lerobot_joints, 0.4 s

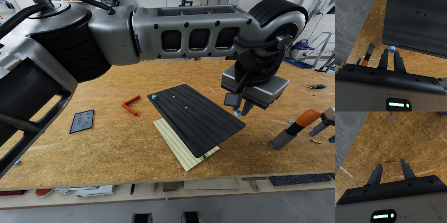R joints 96 77 -113 50 -78 78 5, 376 -657 49, 0 0 -100, 54 84 0, 50. L joints 108 -14 -87 77 -85 74 -146, 364 -226 223, 19 -32 -93, 86 50 0, 16. Torso joints 317. Base. Head -2 42. Camera 124 -3 437, 74 -3 -67, -3 -100 0
{"right_j1.pos": 96.4, "right_j2.pos": 76.8, "right_j3.pos": -112.9, "right_j4.pos": 50.5, "right_j5.pos": -78.1, "right_j6.pos": 78.2, "right_j7.pos": 5.1, "right_grip.pos": 46, "left_j1.pos": 107.9, "left_j2.pos": -14.4, "left_j3.pos": -86.8, "left_j4.pos": 77.5, "left_j5.pos": -85.2, "left_j6.pos": 74.1, "left_j7.pos": -145.7, "left_grip.pos": 15, "t1.pos": 317.5, "forward.pos": 0.0, "left.pos": 0.0, "turn_left.pos": 0.0, "pan.pos": -2.0, "tilt.pos": 42.1}

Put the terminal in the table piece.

{"right_j1.pos": 96.4, "right_j2.pos": 76.8, "right_j3.pos": -112.9, "right_j4.pos": 50.5, "right_j5.pos": -78.1, "right_j6.pos": 78.3, "right_j7.pos": 5.1, "right_grip.pos": 46, "left_j1.pos": 106.8, "left_j2.pos": -14.5, "left_j3.pos": -87.9, "left_j4.pos": 77.7, "left_j5.pos": -86.1, "left_j6.pos": 73.1, "left_j7.pos": -145.3, "left_grip.pos": 0, "t1.pos": 317.5, "forward.pos": 0.0, "left.pos": 0.0, "turn_left.pos": 0.0, "pan.pos": -2.0, "tilt.pos": 42.1}
